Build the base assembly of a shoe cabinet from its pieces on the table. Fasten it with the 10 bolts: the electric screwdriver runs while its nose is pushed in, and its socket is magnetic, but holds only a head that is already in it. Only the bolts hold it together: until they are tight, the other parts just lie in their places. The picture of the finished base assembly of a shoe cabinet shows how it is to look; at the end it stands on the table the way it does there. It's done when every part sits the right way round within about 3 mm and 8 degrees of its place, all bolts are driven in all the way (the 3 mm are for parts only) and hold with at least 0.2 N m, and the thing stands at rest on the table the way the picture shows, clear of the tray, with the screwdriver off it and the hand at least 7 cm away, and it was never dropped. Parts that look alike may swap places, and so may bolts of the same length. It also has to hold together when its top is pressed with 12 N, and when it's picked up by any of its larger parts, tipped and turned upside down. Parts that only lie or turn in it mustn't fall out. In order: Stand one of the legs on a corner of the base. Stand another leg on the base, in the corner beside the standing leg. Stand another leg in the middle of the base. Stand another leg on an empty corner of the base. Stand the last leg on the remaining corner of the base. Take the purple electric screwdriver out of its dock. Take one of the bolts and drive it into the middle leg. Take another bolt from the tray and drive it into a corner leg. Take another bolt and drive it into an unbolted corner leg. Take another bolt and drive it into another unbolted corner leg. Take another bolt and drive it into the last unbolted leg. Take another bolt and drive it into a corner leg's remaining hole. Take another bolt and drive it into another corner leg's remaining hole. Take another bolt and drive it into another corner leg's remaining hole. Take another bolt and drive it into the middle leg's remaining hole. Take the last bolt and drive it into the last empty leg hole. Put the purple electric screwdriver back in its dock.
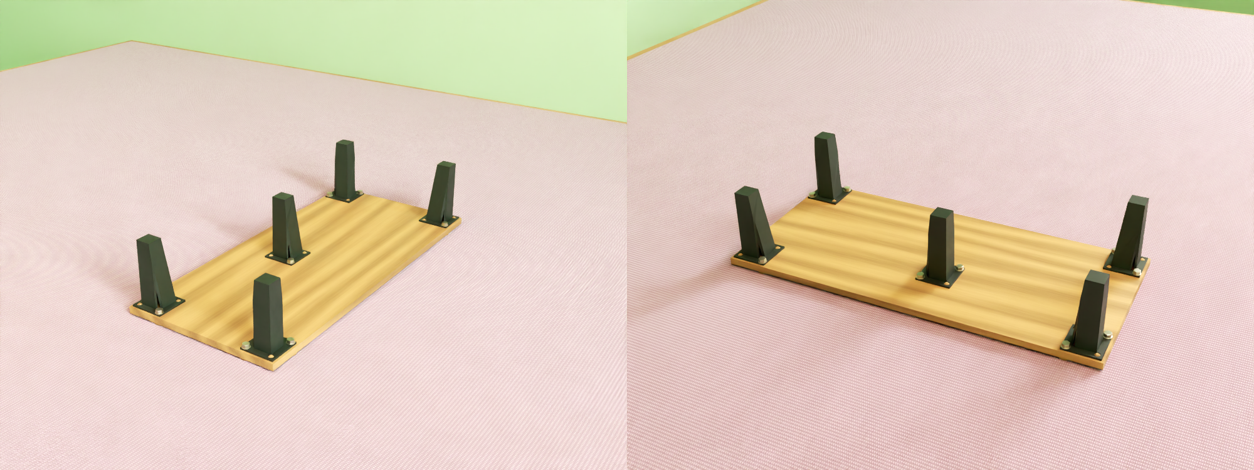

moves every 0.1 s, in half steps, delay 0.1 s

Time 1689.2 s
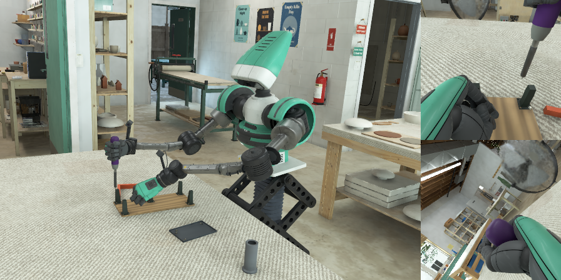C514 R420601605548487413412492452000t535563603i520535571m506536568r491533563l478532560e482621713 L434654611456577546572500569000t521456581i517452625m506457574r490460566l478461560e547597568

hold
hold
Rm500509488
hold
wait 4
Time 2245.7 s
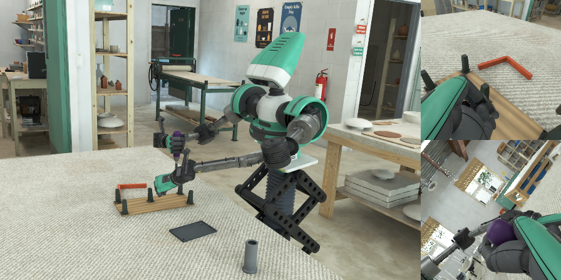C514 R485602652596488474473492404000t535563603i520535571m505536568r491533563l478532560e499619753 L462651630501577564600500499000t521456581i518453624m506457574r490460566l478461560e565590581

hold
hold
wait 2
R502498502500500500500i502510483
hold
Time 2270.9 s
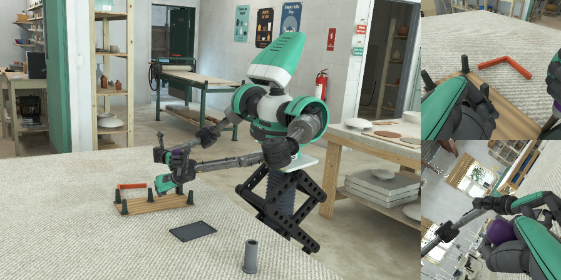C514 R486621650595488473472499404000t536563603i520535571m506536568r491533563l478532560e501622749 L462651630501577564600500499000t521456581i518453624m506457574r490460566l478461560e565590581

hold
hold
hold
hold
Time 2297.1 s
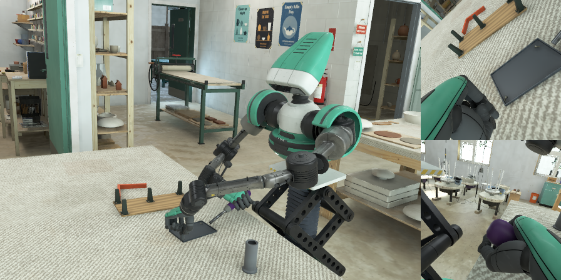C514 R549658607560580501550463421000t535563603i520535571m505536568r490533563l478532560e526628705 L486658545501600499560499420000t521456581i518453624m506457574r490460566l478461560e578590535

Rr498511492
hold
hold
hold
hold
hold
hold
Rm500510490
hold
hold
Rr499512493l499510489
Rm501509489
hold
hold
hold
Rr499511492
Rm502509489l500510489
hold
hold
hold
Ri501510483
hold
hold
hold
hold
Ri502510483
hold
hold
hold
hold
hold
hold
hold
hold
hold
hold
hold
hold
Rm501509488
hold
hold
hold
Rl501511489
hold
hold
hold
hold
Rl499510489
Rm501509489
hold
hold
hold
hold
hold
hold
hold
hold
hold
hold
hold
hold
hold
hold
hold
hold
hold
hold
hold
hold
hold
hold
Rr499511492
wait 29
Rr498511492
hold
hold
hold
hold
hold
Rr499512493
hold
hold
hold
hold
hold
hold
Rr499511492
hold
hold
hold
hold
hold
hold
Rm502510490
hold
L500500504
L498500514500498500500
Ri502510483m501509489 L497506526
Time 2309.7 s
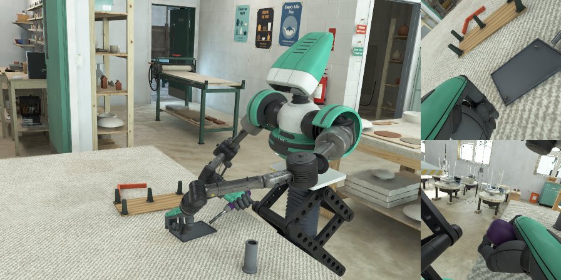C514 R549658607560580501550463421000t535563603i520535571m506536568r491533563l478532560e526628705 L486658546501600499560499420000t521456581i518453624m506457574r490460566l478461560e578590535

L497514532500498500500
L497520530500498502500
L501518520
L502514512500498500500
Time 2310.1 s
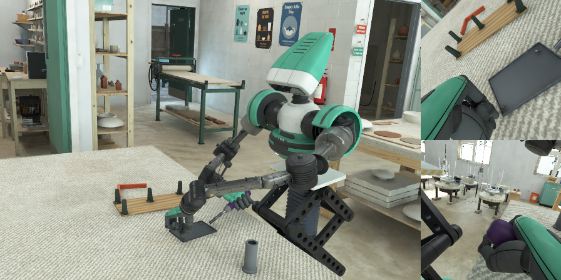C514 R549658607560580501550463421000t535563603i520535571m506536568r491533563l478532560e526628705 L485660551501600499561499421000t521456581i518453624m506457574r490460566l478461560e578591535

L502506510
L504498512
L504498512i499498501
L504504510
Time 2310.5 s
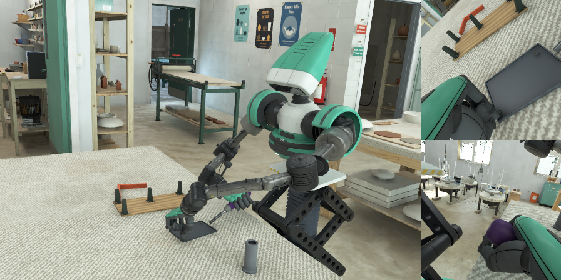C514 R549658607560580501550463421000t535563603i520535571m506536568r491533563l478532560e526628705 L486662554501600499562499421000t521456581i518453624m506457574r490460566l478461560e578592535

L506504512
L506500512i500499500
L506496514
L506498514
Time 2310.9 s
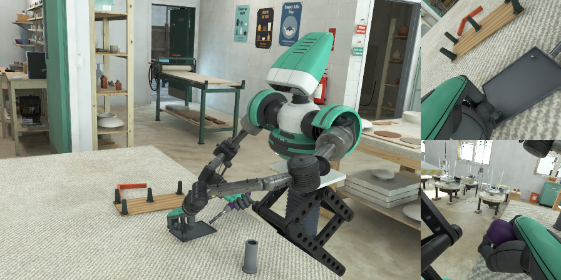C514 R549658607560580501550463421000t535563603i520535571m506536568r491533563l478532560e526628705 L487662556501600499562499421000t521456581i517453624m506457574r490460566l478461560e580592534

L504498510i500498501
L504498506i500498501
L502498504
L502500504
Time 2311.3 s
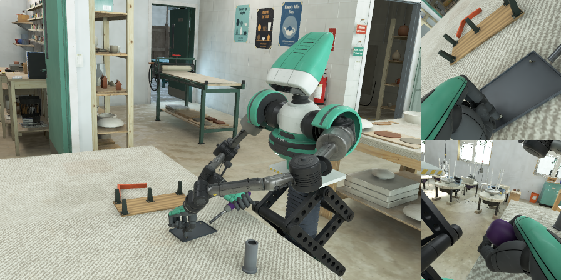C514 R549658607560580501550463421000t535563603i520535571m506536568r491533563l478532560e526628705 L488662558501600499562499421000t521456581i518453624m506457574r490460566l478461560e581592533

Rm501509488
L500496500
L498486496
L496478488
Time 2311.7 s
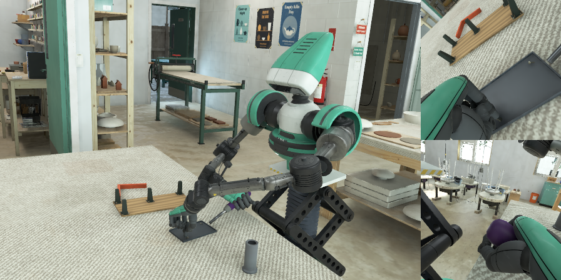C514 R549658607560580501550463421000t535563603i520535571m506536568r491533563l478532560e526628705 L488662559501600499562499421000t521456581i518453624m506457574r490460566l478461560e581592533

L491480462
L488486444
L490492450e486492508
L497498468
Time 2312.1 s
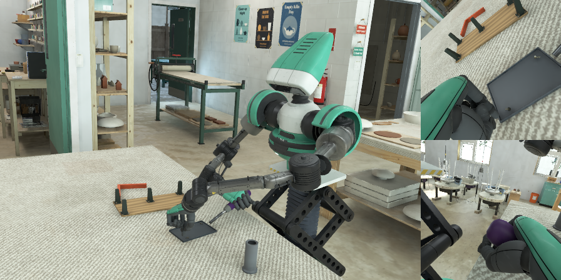C514 R549658607560580501550463421000t535563603i520535571m505536568r491533563l478532560e526628705 L486658550501600499562499421000t521456581i518453624m506457574r490460566l478461560e579590534

L499498484
hold
hold
Rm501509489
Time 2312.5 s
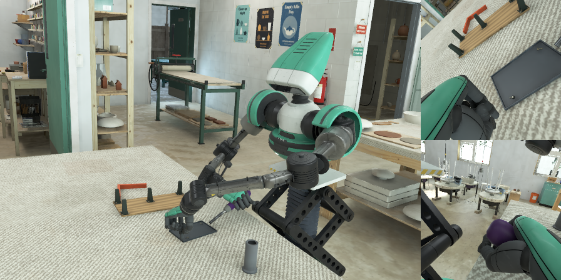C514 R549658607560580501550463421000t535563603i520535571m505536568r491533563l478532560e526628705 L485658547501600499562499421000t521456581i518453624m506457574r490460566l478461560e578590535

hold
hold
hold
hold
hold
hold
hold
hold
hold
hold
hold
hold
hold
hold
hold
hold
hold
hold
hold
hold
hold
Ri501510483
hold
hold
hold
hold
Ri502510483
hold
hold
hold
hold
hold
hold
hold
hold
hold
Rl499510489
hold
hold
hold
hold
Rl500510489
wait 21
Rl501511489
hold
hold
hold
hold
Rl499510489
hold
hold
hold
hold
hold
hold
hold
hold
hold
hold
hold
Rr498511492
hold
hold
hold
hold
hold
hold
hold
hold
Rr499512493
hold
hold
hold
hold
hold
Rr499511492
hold
hold
hold
hold
hold
Rm502510490
hold
hold
hold
Rm501509489
hold
hold
hold
hold
hold
hold
hold
hold
hold
hold
hold
hold
hold
hold
hold
hold
hold
Rm501509488
hold
hold
hold
hold
hold
hold
hold
hold
hold
Rm501509489
hold
hold
hold
hold
hold
hold
hold
hold
hold
hold
L502500504
L506500512
L511500522
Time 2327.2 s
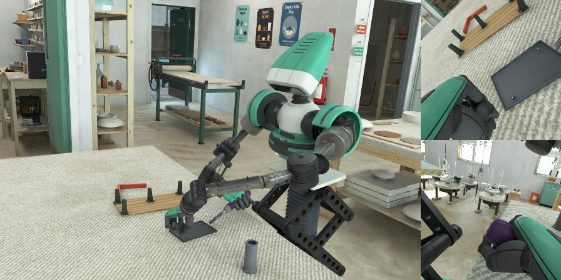C514 R549658607560580501550463421000t535563603i520535571m505536568r491533563l478532560e526628705 L486658548501600499562499421000t521456581i518453624m506457574r490460566l478461560e578590535

L517504533
L519508537
L515516524
L506518510
